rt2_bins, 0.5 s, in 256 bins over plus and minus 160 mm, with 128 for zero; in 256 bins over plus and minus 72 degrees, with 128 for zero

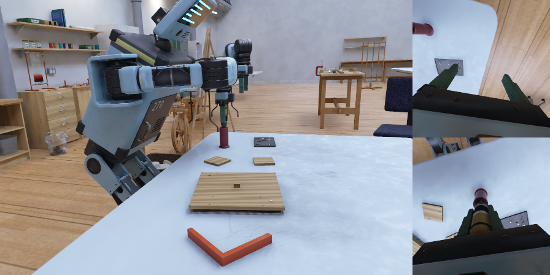R 357 95 128, -1 -1 -100, 1 100 -1, 30. L 399 347 233, 0 0 -100, 1 100 0, 100. Base. Camera 695 -1212 385, -30 92 -24, 95 30 -4

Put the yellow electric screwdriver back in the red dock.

0 128 128 119 128 128 128 255 128 128 128 128 128 128 24 128 128 128
